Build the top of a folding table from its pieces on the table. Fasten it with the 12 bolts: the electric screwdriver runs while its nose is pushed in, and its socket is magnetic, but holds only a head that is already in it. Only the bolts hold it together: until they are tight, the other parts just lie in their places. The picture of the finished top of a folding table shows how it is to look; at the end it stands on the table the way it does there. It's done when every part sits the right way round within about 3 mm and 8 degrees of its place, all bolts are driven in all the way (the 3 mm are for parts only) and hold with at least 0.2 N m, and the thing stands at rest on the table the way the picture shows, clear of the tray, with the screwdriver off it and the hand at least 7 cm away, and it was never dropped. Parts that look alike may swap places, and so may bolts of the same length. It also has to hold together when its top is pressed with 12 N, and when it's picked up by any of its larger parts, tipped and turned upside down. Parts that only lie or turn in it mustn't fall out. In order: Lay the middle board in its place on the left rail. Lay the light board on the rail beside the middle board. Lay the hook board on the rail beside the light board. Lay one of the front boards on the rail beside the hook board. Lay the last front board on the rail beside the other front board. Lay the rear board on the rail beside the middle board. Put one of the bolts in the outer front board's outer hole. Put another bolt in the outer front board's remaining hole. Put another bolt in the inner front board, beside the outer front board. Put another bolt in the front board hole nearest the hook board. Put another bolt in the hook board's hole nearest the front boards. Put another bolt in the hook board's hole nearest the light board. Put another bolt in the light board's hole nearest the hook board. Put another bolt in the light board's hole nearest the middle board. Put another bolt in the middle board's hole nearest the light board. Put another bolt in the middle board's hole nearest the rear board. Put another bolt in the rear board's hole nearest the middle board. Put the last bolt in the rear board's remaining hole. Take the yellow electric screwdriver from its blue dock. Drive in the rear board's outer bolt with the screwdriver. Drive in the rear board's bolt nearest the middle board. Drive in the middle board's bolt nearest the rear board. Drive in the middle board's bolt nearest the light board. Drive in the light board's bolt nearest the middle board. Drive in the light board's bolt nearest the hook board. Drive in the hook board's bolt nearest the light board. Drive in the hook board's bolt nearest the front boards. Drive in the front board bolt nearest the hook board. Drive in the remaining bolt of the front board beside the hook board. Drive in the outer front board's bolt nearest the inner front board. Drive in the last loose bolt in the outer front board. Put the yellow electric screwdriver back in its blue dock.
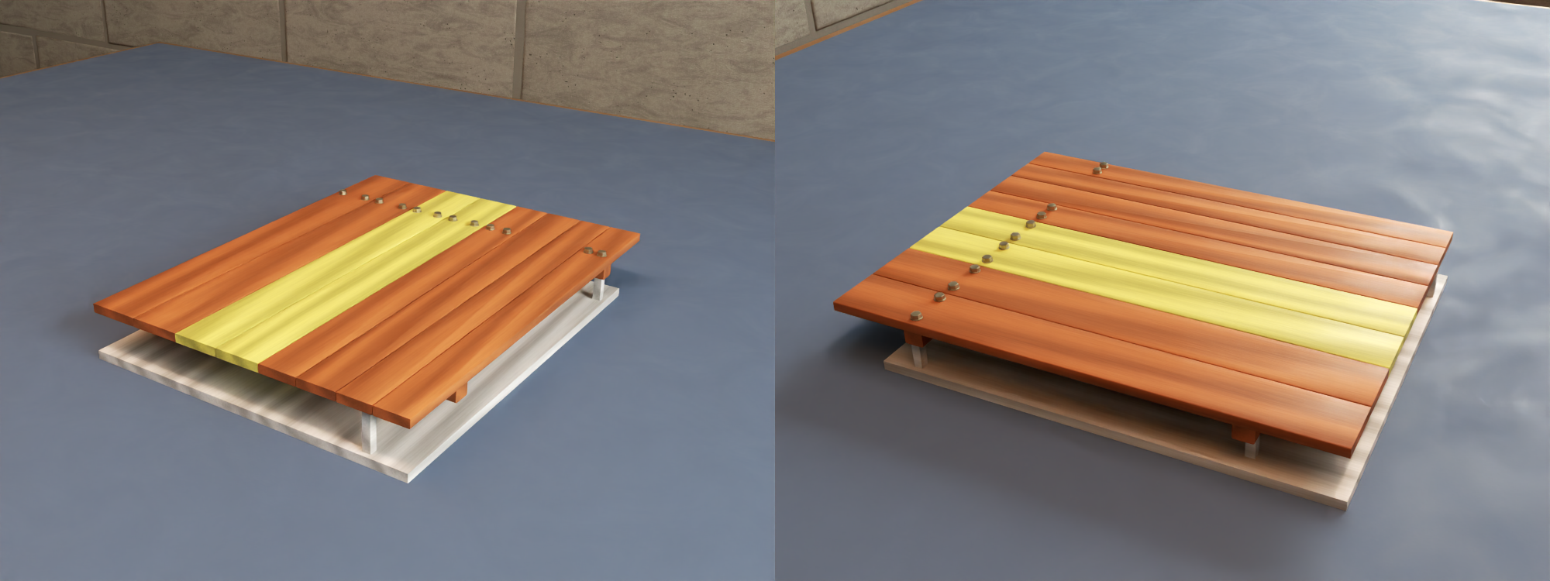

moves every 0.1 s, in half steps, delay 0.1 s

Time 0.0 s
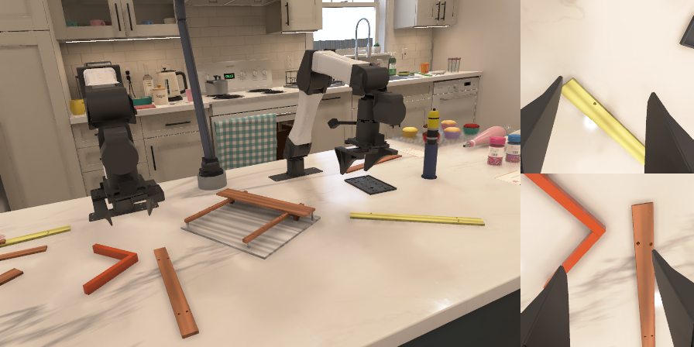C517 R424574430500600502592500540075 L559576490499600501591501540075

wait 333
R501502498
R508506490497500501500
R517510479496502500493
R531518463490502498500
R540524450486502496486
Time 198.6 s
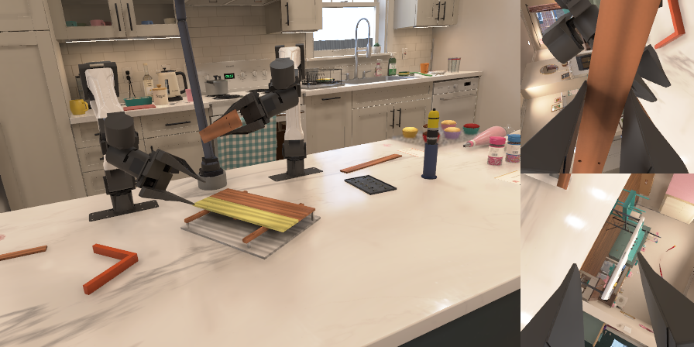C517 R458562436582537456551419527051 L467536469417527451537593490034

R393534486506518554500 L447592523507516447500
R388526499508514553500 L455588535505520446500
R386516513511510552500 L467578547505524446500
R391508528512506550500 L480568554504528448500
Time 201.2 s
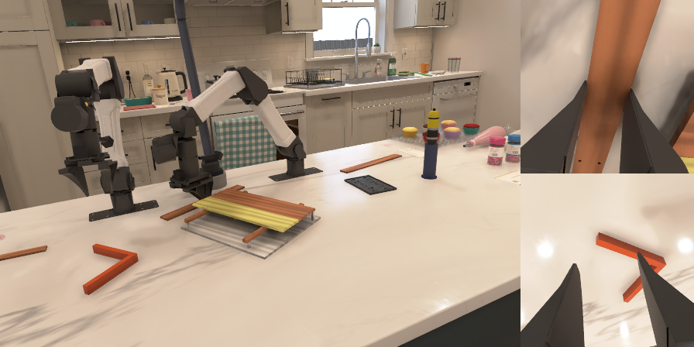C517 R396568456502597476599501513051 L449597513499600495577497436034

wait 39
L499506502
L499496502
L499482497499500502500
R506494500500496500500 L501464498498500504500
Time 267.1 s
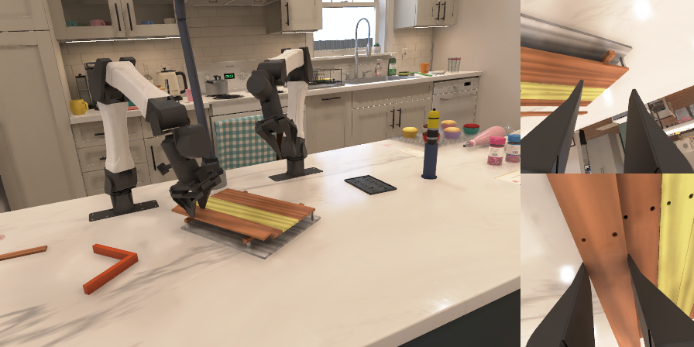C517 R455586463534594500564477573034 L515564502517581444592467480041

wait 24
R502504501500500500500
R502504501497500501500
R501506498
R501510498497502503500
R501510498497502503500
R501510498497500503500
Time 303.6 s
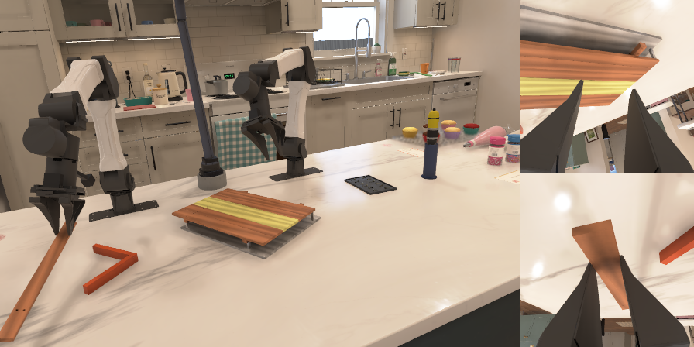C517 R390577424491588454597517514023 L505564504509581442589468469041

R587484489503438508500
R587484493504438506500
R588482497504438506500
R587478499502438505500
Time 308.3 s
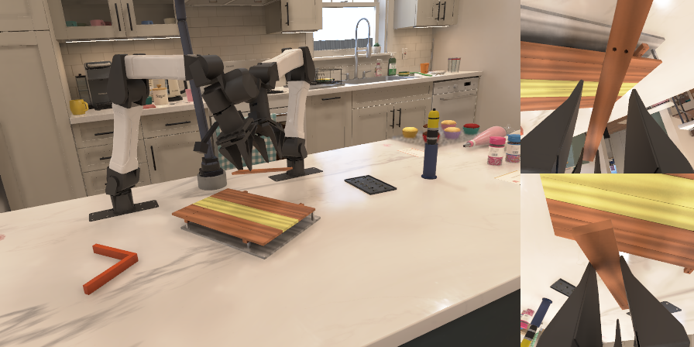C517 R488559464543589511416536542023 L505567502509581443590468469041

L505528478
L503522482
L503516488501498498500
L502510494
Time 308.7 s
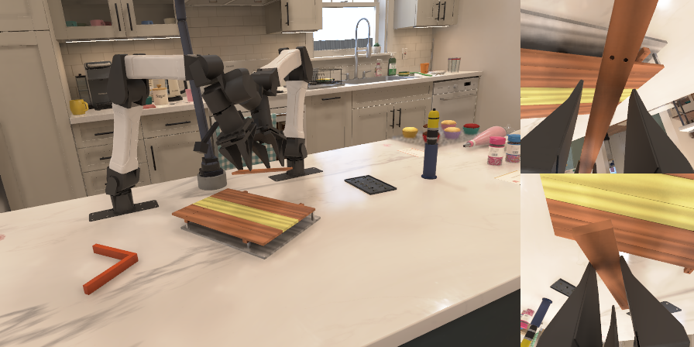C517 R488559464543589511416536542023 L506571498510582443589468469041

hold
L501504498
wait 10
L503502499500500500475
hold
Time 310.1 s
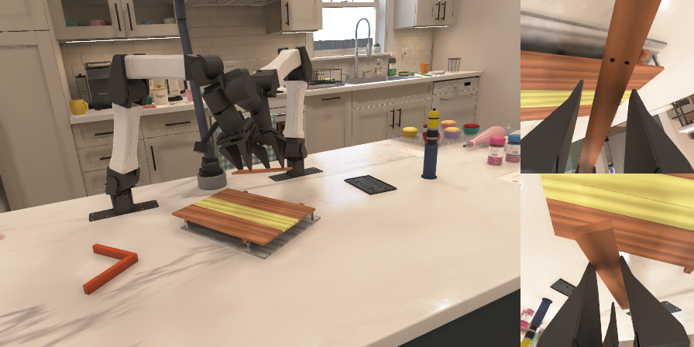C517 R488559464543589511416536542023 L506572498510582443589467469041

hold
hold
hold
hold
L500502500500500500490
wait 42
R504500502501500498517
hold
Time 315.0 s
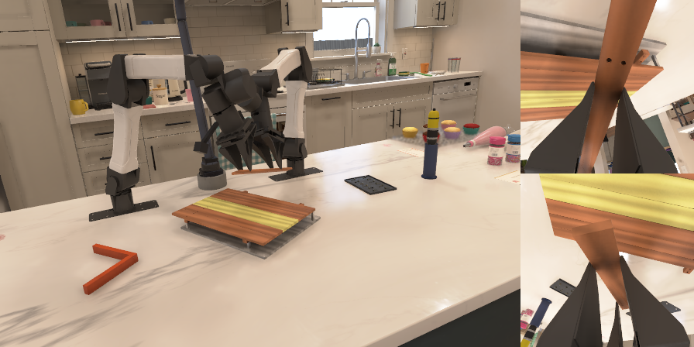C517 R488559464543590511416535542023 L506572498510582443589467469022

hold
hold
R498494499 L501502498
R494482493 L499500497
R488472486502500501500 L498500499499500502500
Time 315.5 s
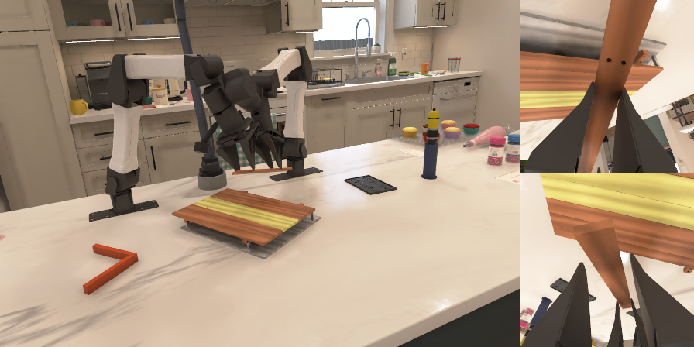C517 R488559463543589511416535542040 L506572498510582443589467469022

R478464476502506501500 L499498497499498502500
R470470462503512503492 L494502500498494504500
R464480446505522504500 L493508501500488511500
R460494429506530502490 L490512502502480516500
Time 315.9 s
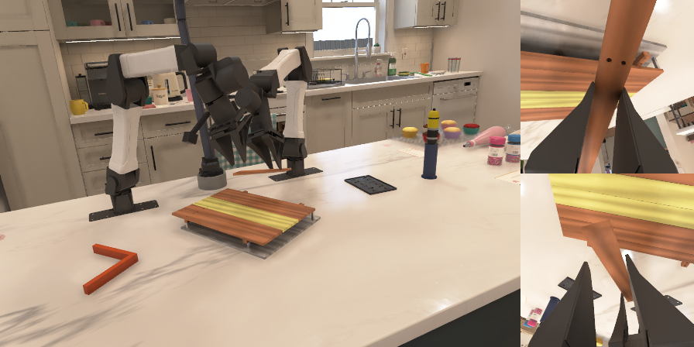C517 R483552457543590509419534547032 L505572498510582444591469472022

R454510414506538502500 L481516505502472522500
R448522407506538502492 L475516507501464529500
R444522410502534501500 L475516509501458533500
R443518418498528499500 L472518510503454534500
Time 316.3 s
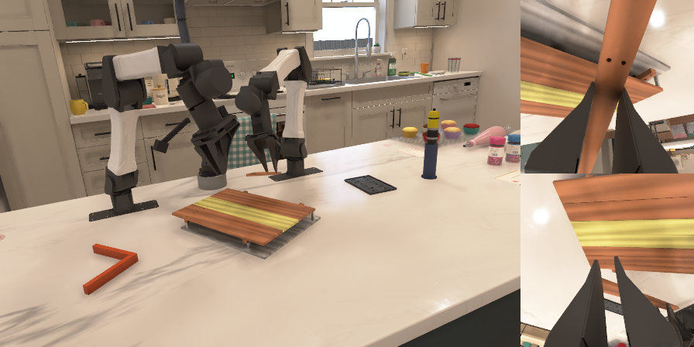C517 R473554440543590502432531566014 L502575500508584447598485491022

R445520434496518498500 L473520508505452535500
R452518450494510498500 L474520506506452533500
R464512468494506500500 L474518504506452533500
R480504481494502500500 L473516502507452531500
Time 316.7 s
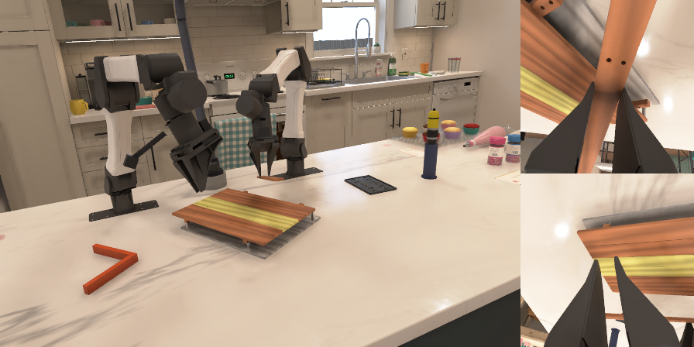C517 R463559428543590494440533573014 L496579501505587452597508523022

L473512502507452531500
R497498497 L474512500507452531500
L477510499507452529500
L479512498508454527500
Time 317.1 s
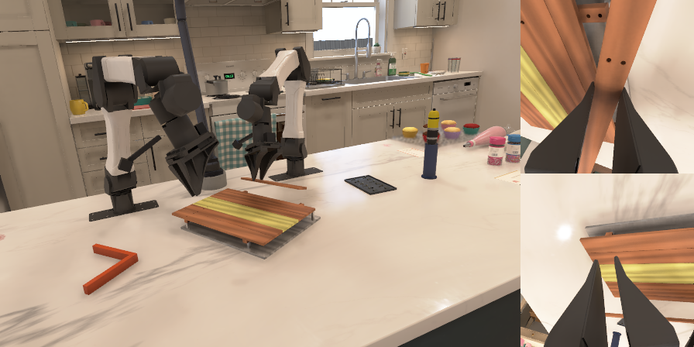C517 R462560427543590493440534572014 L491581502501590457580525554022

L482516497508460523500
L488520497506466518500
L491522496504476512500
L494520498501486507500
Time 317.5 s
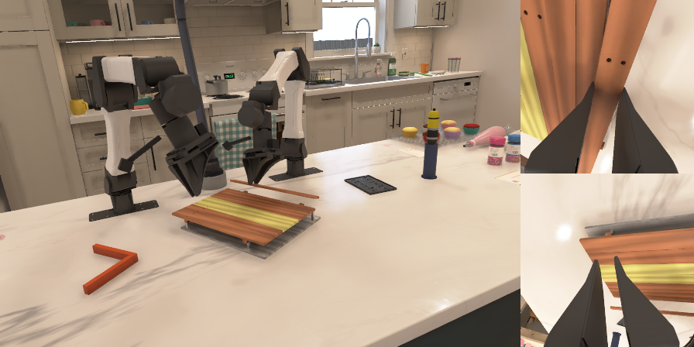C517 R462560427543590493440534572014 L488584502499592461560532573022

L497518497
L499512497
hold
hold
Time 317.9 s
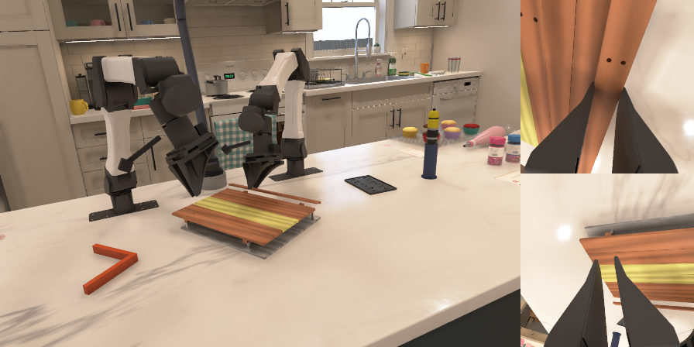C517 R462560427543590493440534572014 L487587501499592461556533576022

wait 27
L499502497
L499504497
L498506499
L496508500499502502500
L496508500
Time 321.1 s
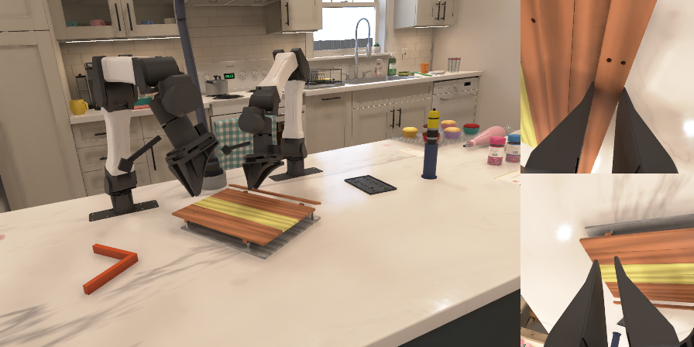C517 R462560427543590493440534572014 L487587502498592461557533576022

L497508501
L497508501
hold
L496504500
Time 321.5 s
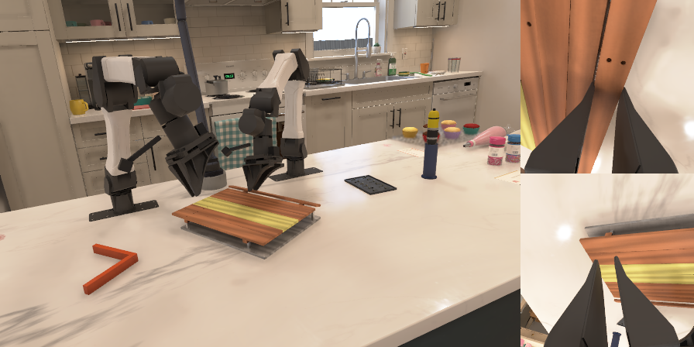C517 R462560427543590493440534572014 L487589502498592461557533575022

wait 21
L498502499499500502515
L498502499499500502505
hold
hold
hold
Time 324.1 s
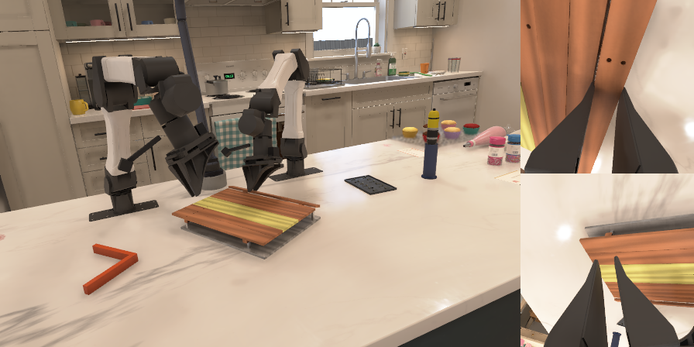C517 R462560427543590493440534573014 L487589502498592461557533575022

hold
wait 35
L498496499
L501488498
L504478495499498502500
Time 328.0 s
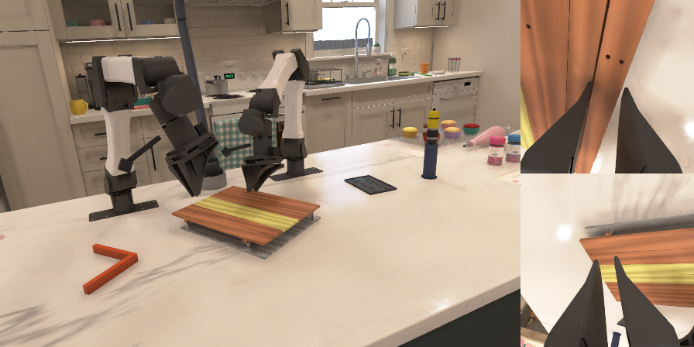C517 R462560427543590493440534573014 L487589502498592461556533575027

L512470488498496499500
L526470478501492498500
L546480474503488497500
L567492469507482494497
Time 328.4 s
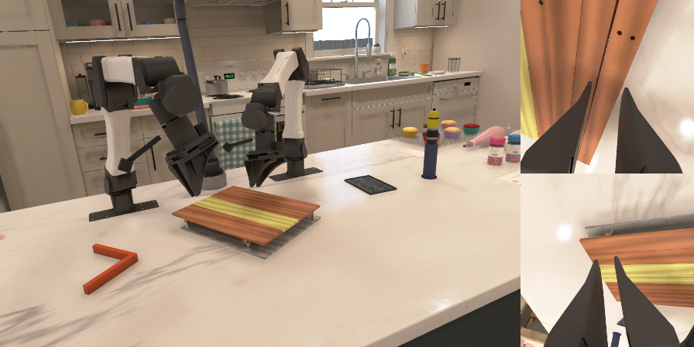C517 R462560427543590493440534573014 L491584499500592462554532578027

L586502471509478493507
L598504472509474495500
L606504475509474495500
L608502480509474495496
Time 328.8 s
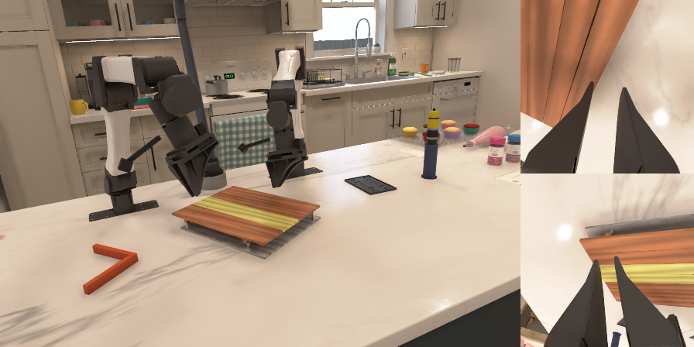C517 R462560427543590493440534573014 L508584493510594467541526587024

L607502488510474496500
L605504498510474498500
L605506507512474498500
L607506514512474498496
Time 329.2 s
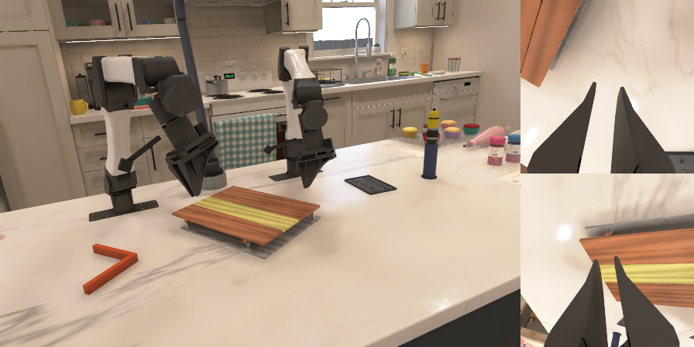C517 R462560427543590493440534573014 L530585491518595475525520595020

L604502520511474500500
L600502526510474502500
L599504533510474502500
L599506539510476502497
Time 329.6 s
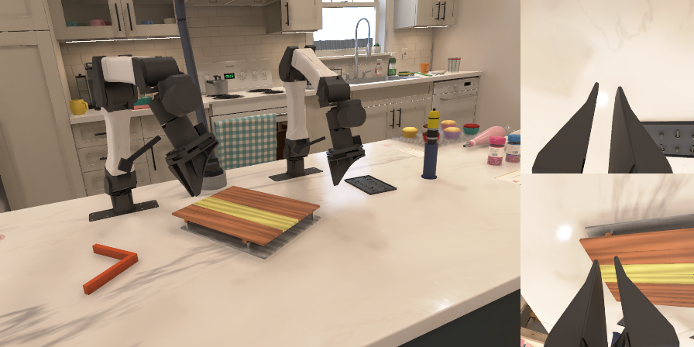C517 R462560427543590493440534573014 L551586495522596486507513599016

L593506547509476504500
L590506555508474506496
L586506559508474506500
L583506565508474506500
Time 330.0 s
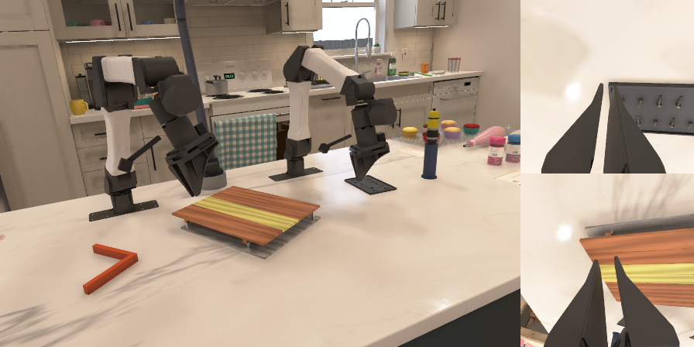C517 R462560427543590493440534573014 L571587505522597496489507599009

L578504572508476508500
L570506572508478508500
L558514568506478507500
L540522554504482506500
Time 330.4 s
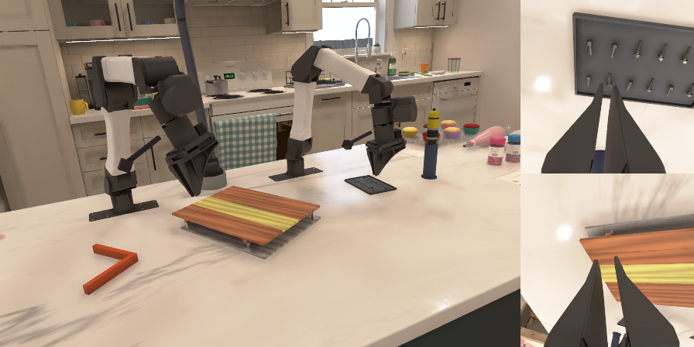C517 R462560427543590493440534573014 L586588519519598505472501596009

L524528540503488503500
L512530524501494503500
L501528513
L498520506
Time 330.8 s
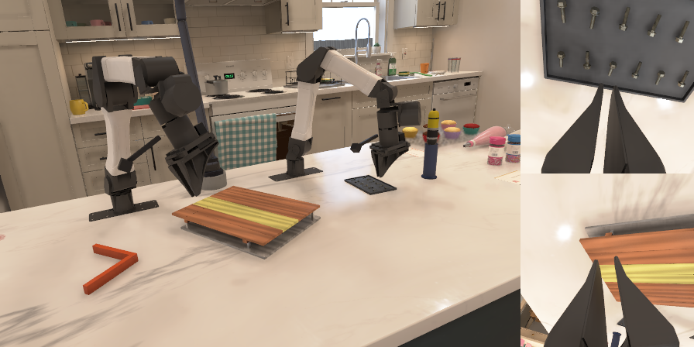C517 R462560427543590493440534573014 L591593526517598508465499594009

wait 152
L500504500
hold
hold
hold
hold
hold
hold
hold
hold
hold
hold
hold
hold
hold
hold
hold
hold
hold
hold
hold
hold
hold
hold
hold
hold
hold
hold
hold
hold
hold
hold
hold
hold
hold
hold
hold
hold
hold
hold
hold
hold
hold
hold
hold
hold
hold
hold
R502496501
R511504509504500502500
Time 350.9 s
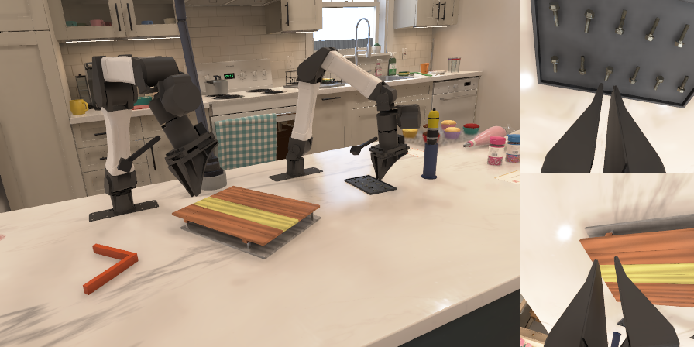C517 R462560427543590493440534572014 L590595526516598508465498594009

R522512520507500505500
R537516537508498508500
R547520554507496509500
R556524569508496512500
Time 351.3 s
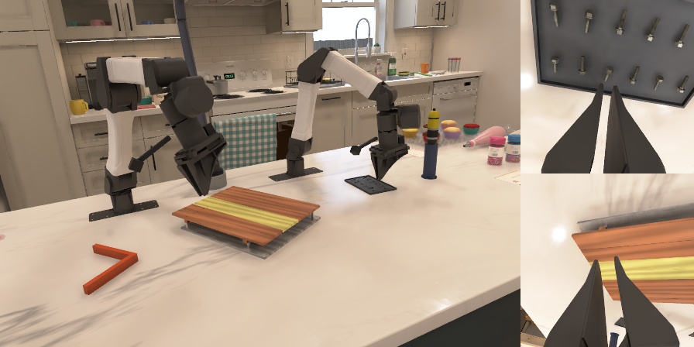C517 R467562432540591497439530573014 L590595526516598508465498594009

R560526579510498513496
R557528587507498514500
R550528588507496514500
R545524590505496515500
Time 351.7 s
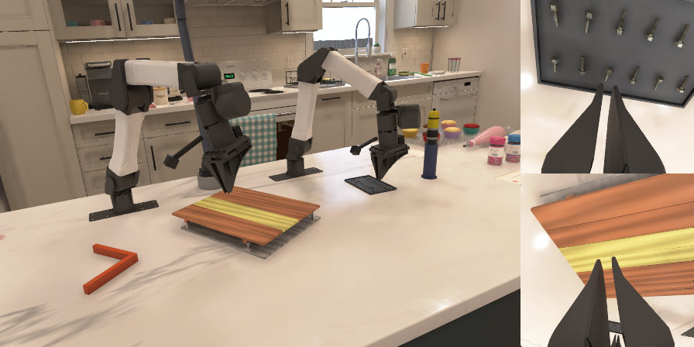C517 R479567448533594503435521573010 L590595526516598508465498594009

R543524589505496515500
R540524592503496514500
R535524593503498514500
R526526593500498515503
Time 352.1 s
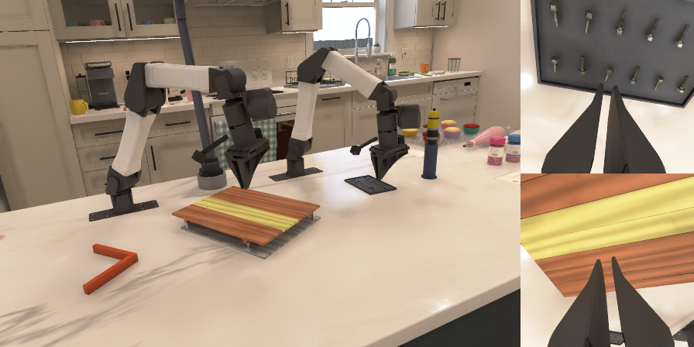C517 R488571466524597506431513572010 L590595526516598508465498594009

R522528594498496514490
R518528598496496514500
R517528600497496512500
R512524600495496511500
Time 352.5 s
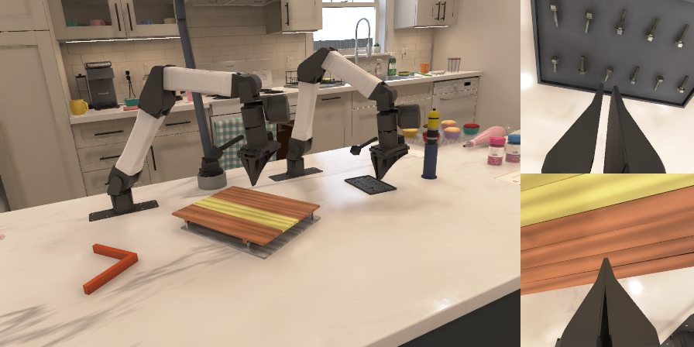C517 R492576486515599506429507570000 L590595526516598508465498594009

R507520598495498511500
R502522594494498510500
R498528584494498508500
R495534563495498507500
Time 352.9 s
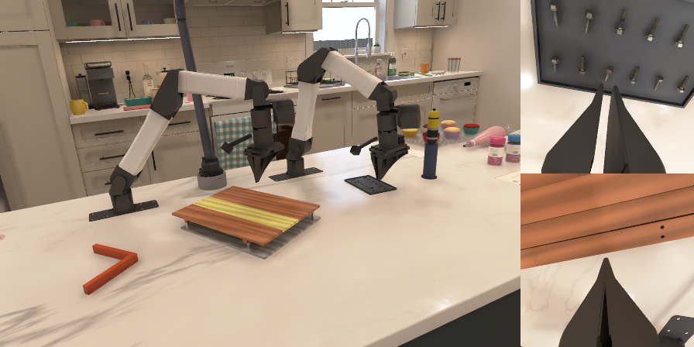C517 R494581505509600503427505568000 L590595526516598508465498594009

R494540541496498505500
R496540520
R496536505
R499526502
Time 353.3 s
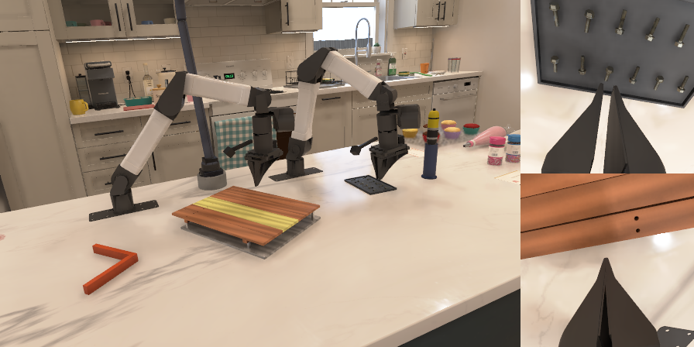C517 R493587512507600501426504568000 L590595526516598508465498594009

R500518500
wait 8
R501502498
R502498494501500498500
R502496494
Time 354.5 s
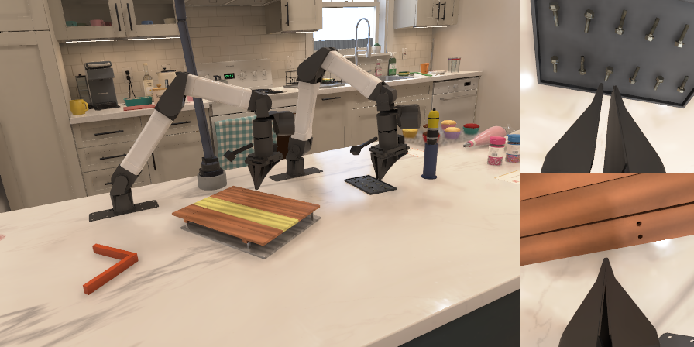C517 R493589512507600502426504568000 L590595526516598508465498594009

R499498493498500499500
R495496491
R496496490
R495496491
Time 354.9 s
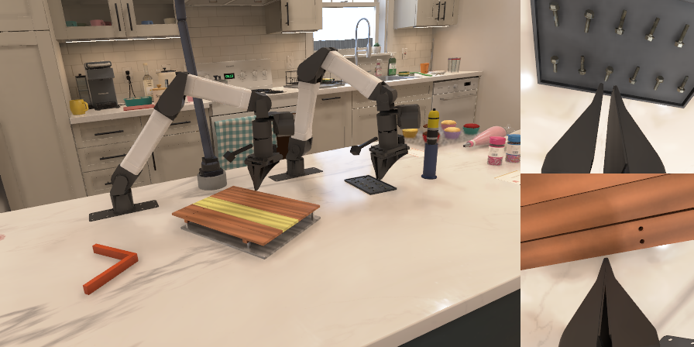C517 R492589511507600501426504567000 L590595526516598508465498594009

R499498493499500497500
hold
R502496496
hold
